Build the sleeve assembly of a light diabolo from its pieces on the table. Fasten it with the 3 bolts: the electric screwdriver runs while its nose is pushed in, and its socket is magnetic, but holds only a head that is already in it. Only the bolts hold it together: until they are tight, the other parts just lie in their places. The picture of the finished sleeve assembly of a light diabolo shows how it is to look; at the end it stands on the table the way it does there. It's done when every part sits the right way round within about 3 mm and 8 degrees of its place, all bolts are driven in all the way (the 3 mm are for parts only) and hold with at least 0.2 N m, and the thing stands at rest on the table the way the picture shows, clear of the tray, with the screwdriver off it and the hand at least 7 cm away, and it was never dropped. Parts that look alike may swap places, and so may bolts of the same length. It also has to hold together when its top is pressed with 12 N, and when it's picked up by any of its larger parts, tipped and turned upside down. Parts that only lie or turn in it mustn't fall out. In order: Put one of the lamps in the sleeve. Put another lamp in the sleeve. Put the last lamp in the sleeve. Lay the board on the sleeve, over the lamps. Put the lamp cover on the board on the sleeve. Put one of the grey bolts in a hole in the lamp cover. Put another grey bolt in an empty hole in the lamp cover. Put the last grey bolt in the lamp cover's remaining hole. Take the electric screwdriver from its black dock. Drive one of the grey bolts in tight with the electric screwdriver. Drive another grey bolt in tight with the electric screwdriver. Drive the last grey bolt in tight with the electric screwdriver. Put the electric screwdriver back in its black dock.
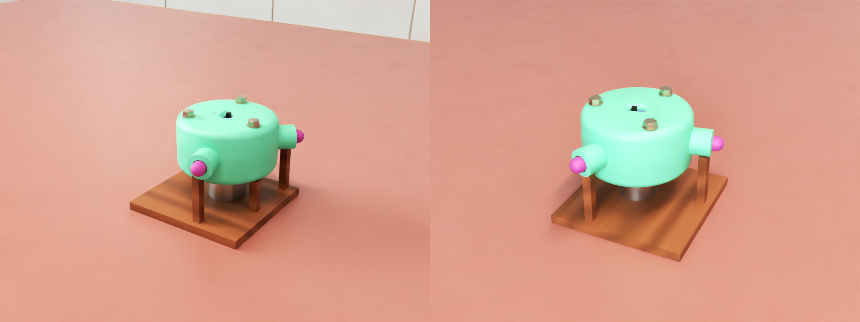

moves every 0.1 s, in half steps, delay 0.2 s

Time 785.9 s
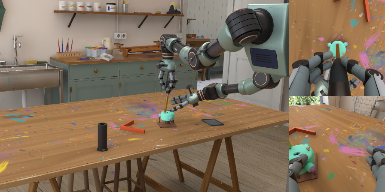C513 R540622739409539512509490599120t500431645i512568647m488568647e642571676 L529592712499600500429500570017t500517645i512484647m488483647e561545640

Lt500503499i500497500m500498499
Rt500500501 Lt500499499i500501500m500502499
Lt500498500
Rt500501500 Lt500499500i500501500m500502500
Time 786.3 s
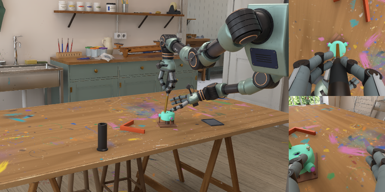C513 R540622739409539512508490599120t500430645i512568647m488568647e642571676 L529592712499600500429500570015t500517646i512485647m488484647e560545640

Lt500503500i500497500m500498500
hold
R504514495
hold
